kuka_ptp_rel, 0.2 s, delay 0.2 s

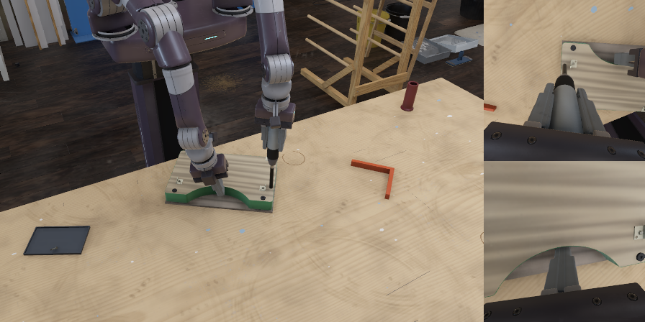R joints -9 67 32 65 54 22 -13, 456 -54 44, -2 31 -95, 48 84 26, 0. L joints -14 58 7 81 -1 36 152, 518 80 200, -3 1 -100, -67 -74 1, 32. Torso joints 845. Base. Camera 1332 -429 899, -70 36 -62, 46 89 -1

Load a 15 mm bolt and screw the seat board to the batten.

L: GRIP(22.1)
